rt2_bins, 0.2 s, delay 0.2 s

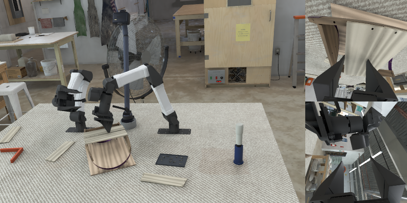R 270 -166 295, 51 80 31, -52 0 86, 75. L 275 -30 127, 19 -28 -94, 88 47 4, 61. Camera 1657 535 852, -91 -20 -37, -18 98 -8

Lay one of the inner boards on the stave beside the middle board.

0 128 128 128 128 128 128 1 129 128 128 128 127 128 0
